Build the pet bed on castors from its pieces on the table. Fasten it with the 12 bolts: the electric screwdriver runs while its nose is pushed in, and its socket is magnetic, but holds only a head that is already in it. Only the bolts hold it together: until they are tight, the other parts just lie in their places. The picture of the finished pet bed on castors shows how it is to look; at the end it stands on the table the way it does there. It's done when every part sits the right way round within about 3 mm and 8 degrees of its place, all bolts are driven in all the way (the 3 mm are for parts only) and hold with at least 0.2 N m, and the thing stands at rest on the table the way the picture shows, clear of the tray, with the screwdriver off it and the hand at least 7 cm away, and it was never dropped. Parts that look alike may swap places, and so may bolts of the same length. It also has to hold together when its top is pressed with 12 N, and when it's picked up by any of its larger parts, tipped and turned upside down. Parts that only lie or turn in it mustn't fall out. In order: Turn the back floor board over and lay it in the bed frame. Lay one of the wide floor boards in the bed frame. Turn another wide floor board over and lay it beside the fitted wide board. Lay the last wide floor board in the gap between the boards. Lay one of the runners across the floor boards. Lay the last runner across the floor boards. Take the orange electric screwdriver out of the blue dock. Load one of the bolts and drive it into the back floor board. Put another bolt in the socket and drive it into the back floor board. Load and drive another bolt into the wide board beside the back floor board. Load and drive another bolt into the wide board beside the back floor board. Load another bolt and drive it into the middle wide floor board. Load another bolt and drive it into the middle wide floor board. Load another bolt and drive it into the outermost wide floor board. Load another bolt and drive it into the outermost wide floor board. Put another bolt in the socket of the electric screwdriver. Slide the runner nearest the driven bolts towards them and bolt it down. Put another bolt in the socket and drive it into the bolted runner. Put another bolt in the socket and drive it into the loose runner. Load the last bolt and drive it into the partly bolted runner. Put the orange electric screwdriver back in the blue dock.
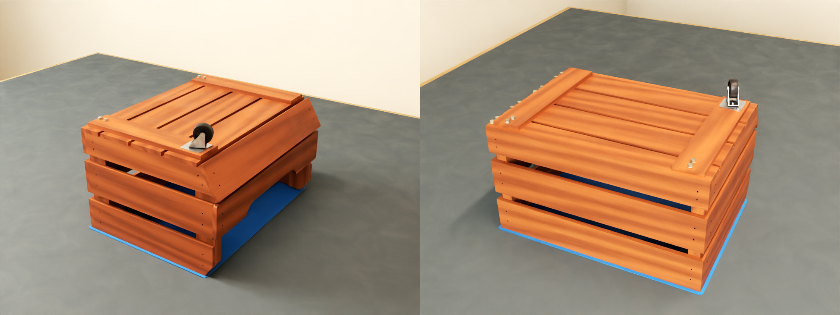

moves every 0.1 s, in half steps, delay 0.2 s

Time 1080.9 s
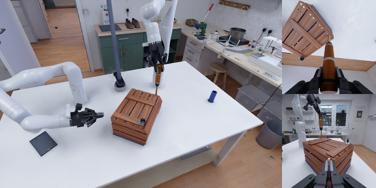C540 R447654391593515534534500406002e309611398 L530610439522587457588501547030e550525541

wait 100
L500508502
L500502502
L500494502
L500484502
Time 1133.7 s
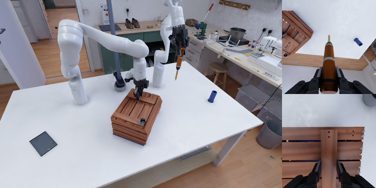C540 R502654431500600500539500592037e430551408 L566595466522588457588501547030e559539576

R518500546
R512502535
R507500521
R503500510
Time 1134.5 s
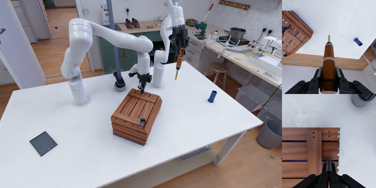C540 R506653443500600500539500592000e437552413 L566595466522588457588501547030e559539576

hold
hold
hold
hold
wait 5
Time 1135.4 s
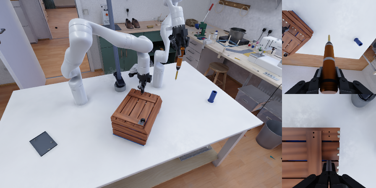C540 R506653443500600500538499592000e436552413 L566595466522588457588501547030e559539576

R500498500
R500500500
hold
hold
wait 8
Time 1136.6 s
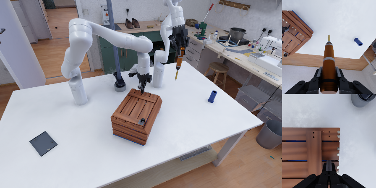C540 R506653443500600500539499592000e437552412 L566595466522588457588501547030e559539576

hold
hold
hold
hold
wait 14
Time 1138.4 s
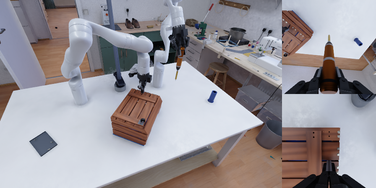C540 R506653443500600500539499592000e436552413 L566595466522588457588501547030e559539576

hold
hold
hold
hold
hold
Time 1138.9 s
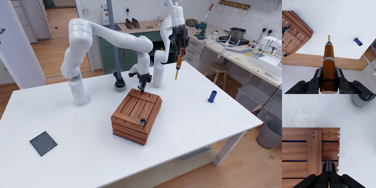C540 R506653443500600500539499592000e436552413 L566595466522588457588501547030e559539576

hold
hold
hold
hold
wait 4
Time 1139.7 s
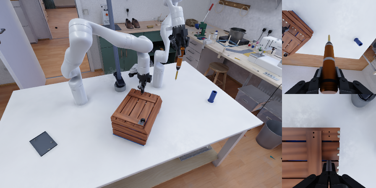C540 R506653443500600500538499592000e436552413 L566595466522588457588501547030e559539576

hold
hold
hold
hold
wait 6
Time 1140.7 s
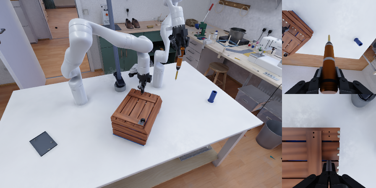C540 R506653443500600500538499592000e436552413 L566595466522588457588501547030e559539576

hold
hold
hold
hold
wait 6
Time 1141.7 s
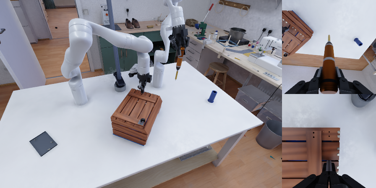C540 R506653443500600500539500592000e436552413 L566595466522588457588501547030e559539576

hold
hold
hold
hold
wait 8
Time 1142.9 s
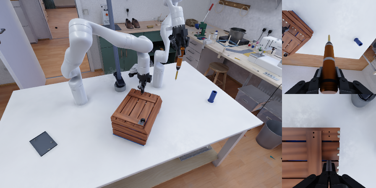C540 R506653443500600500539499592000e436552413 L566595466522588457588501547030e559539576

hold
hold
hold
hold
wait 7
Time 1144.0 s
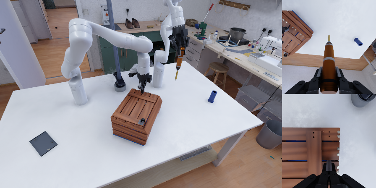C540 R506653443500600500538499592000e436552413 L566595466522588457588501547030e559539576

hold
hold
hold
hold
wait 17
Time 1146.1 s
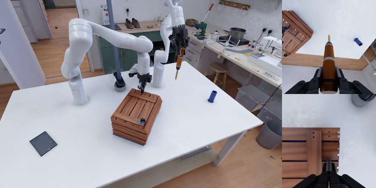C540 R506653443500600500538499592000e436552413 L566595466522588457588501547030e559539576

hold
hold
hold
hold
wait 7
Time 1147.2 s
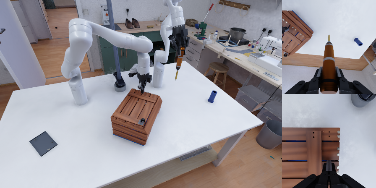C540 R506653443500600500539499592000e436552413 L566595466522588457588501547030e559539576

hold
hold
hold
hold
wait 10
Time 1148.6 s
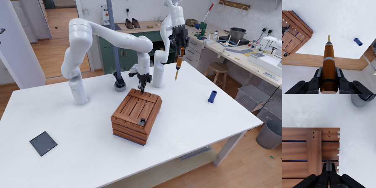C540 R506653443500600500539500592000e436552413 L566595466522588457588501547030e559539576

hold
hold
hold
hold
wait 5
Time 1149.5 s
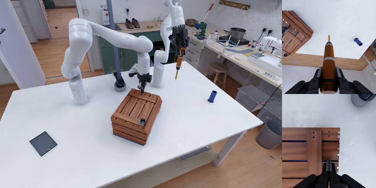C540 R506653443500600500539500592000e436552413 L566595466522588457588501547030e559539576

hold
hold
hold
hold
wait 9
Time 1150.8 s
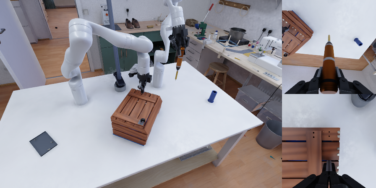C540 R506653443500600500539499592000e436552413 L566595466522588457588501547030e559539576

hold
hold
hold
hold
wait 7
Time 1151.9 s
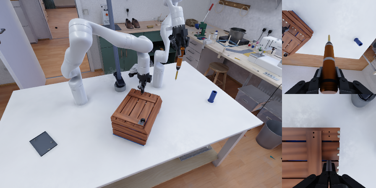C540 R506653443500600500539499592000e436552413 L566595466522588457588501547030e559539576

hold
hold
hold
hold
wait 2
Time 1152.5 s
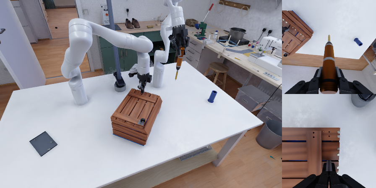C540 R506653443500600500539500592000e436552413 L566595466522588457588501547030e559539576

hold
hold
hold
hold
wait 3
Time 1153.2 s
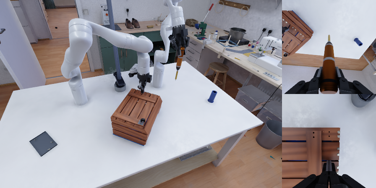C540 R506653443500600500539499592000e436552413 L566595466522588457588501547030e559539576

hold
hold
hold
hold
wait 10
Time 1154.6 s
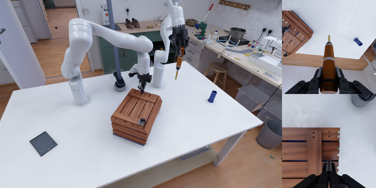C540 R506653443500600500538499592000e436552413 L566595466522588457588501547030e559539576

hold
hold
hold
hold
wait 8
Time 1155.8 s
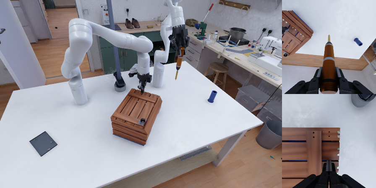C540 R506653443500600500538499592000e436552413 L566595466522588457588501547030e559539576

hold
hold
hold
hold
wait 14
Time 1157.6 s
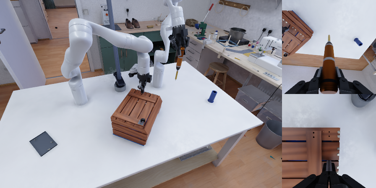C540 R506653443500600500539500592000e436552413 L566595466522588457588501547030e559539576

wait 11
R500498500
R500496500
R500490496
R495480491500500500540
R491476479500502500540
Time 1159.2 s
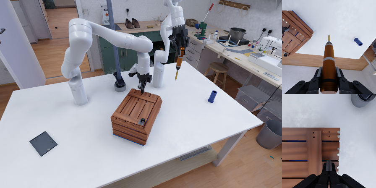C540 R506653443500600500538499592000e436551413 L566595466522588457588501547030e559539576

R490476469500502500540
R488486465500502500540
R486498469500502500530
R489512479
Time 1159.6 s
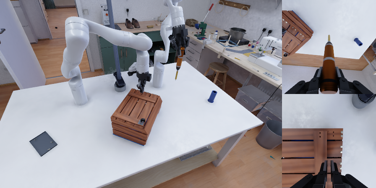C540 R504648438501600500539500592030e431549411 L566595466522588457588501547030e559539576

R492518487
R497518494
R500510498
R500506500
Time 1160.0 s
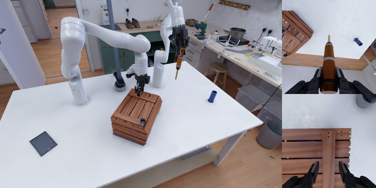C540 R502650435500600500540499592049e430550410 L566595466522588457588501547030e559539576

hold
hold
hold
hold
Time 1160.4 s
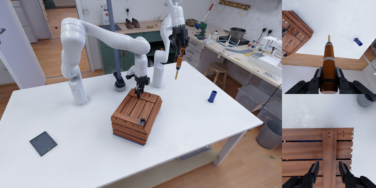C540 R502652434500600500540500592050e430550409 L566595466522588457588501547030e559539576

hold
hold
hold
hold
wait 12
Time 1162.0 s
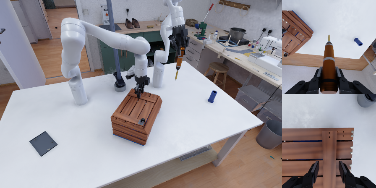C540 R502652434500600500540500592050e430550409 L566595466522588457588501547030e559539576

hold
hold
hold
hold
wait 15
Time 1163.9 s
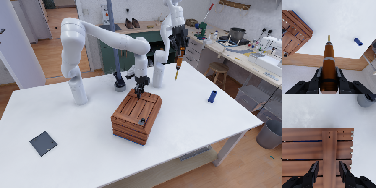C540 R502652434500600500540500592050e430550409 L566595466522588457588501547030e559539576

hold
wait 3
R502500500
R502502500
R500508502
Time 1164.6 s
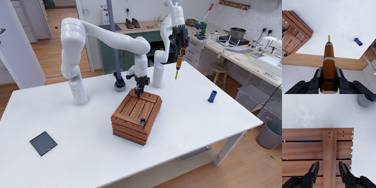C540 R502652434500600500540500592050e430550409 L566595466522588457588501547030e559539576

R500512502
R500514502
R502512500
R502510502
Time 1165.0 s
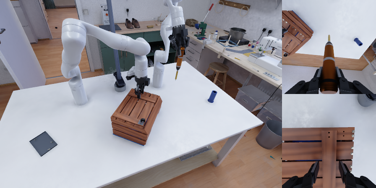C540 R503654434500600500540500592049e431551409 L566595466522588457588501547030e559539576

R502508502
R500506502
R500504500
hold
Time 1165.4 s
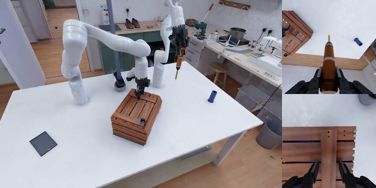C540 R503656435500600500540500592050e432552408 L566595466522588457588501547030e559539576

hold
hold
hold
hold
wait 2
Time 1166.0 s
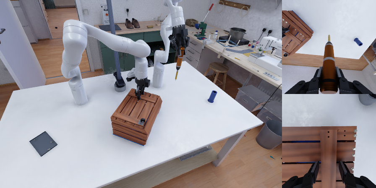C540 R503656435500600500540500592050e432552408 L566595466522588457588501547030e559539576

hold
hold
hold
hold
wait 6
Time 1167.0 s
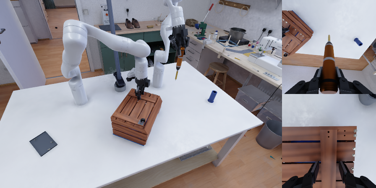C540 R503656435500600500540500592050e432552408 L566595466522588457588501547030e559539576

hold
hold
hold
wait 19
R500500500500500500460
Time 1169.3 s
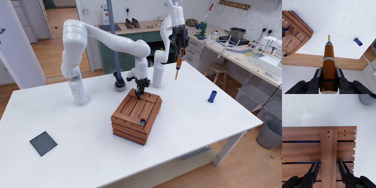C540 R503656435500600500540500592050e432552408 L566595466522588457588501547030e559539576

R500500500500500500460
R500500500500500500460
R500500500500500500460
R500500500500500500490
R500500500500500500490
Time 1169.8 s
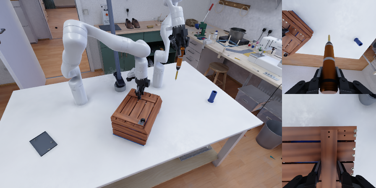C540 R503656435500600500540500592037e432552408 L566595466522588457588501547030e559539576

R500500500500500500490
hold
hold
hold
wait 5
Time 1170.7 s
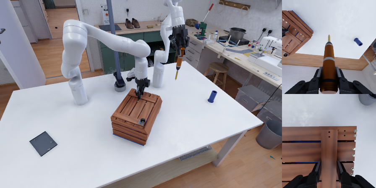C540 R503656435501600500540499592037e432552408 L566595466522588457588501547030e559539576

hold
hold
hold
hold
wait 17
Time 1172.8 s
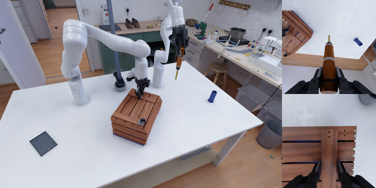C540 R503656435501600500540499592037e432552408 L566595466522588457588501547030e559539576

hold
hold
hold
hold
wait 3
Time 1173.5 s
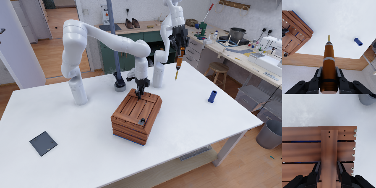C540 R503656435501600500540499592037e432552408 L566595466522588457588501547030e559539576

hold
hold
hold
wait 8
R500498500
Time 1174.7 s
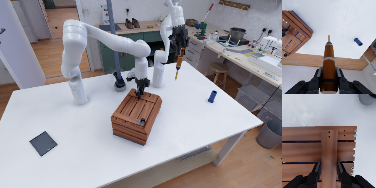C540 R503656434500600500540500592037e432552408 L566595466522588457588501547030e559539576

R500494500
R500490504
R504488514
R509490525500498500500
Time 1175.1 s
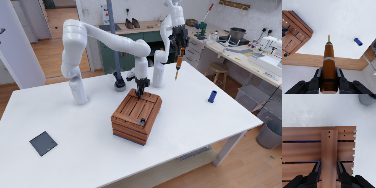C540 R503655435500600500540500592037e432552409 L566595466522588457588501547030e559539576

R512494533
R513498537500498502500
R512498531
R508500517500498500500
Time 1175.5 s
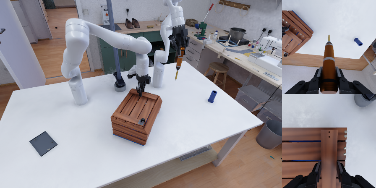C540 R505653441500600500539500592037e435551412 L566595466522588457588501547030e559539576

R503500506
R500500504
hold
hold
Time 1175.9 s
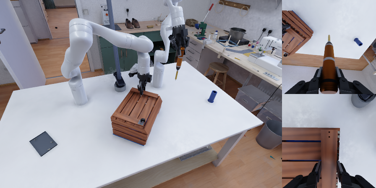C540 R506653444500600500538500592037e437552413 L566595466522588457588501547030e559539576

hold
hold
hold
hold
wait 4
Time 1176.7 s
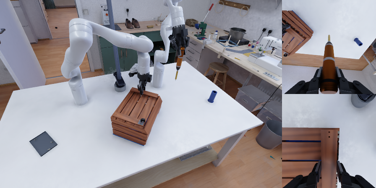C540 R506653444500600500538500592037e437552413 L566595466522588457588501547030e559539576

hold
hold
hold
hold
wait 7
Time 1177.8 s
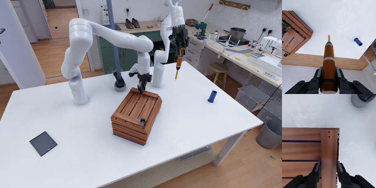C540 R506653444500600500538500592037e437552413 L566595466522588457588501547030e559539576

hold
hold
hold
hold
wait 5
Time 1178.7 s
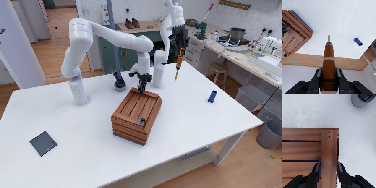C540 R506653444500600500538500592037e437552413 L566595466522588457588501547030e559539576

hold
hold
hold
hold
hold
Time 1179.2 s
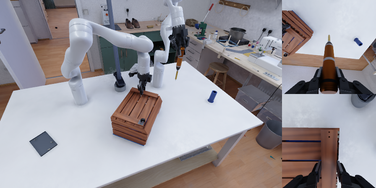C540 R506653444500600500538500592037e437552413 L566595466522588457588501547030e559539576

hold
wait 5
R500502500
R500506498
R500510498
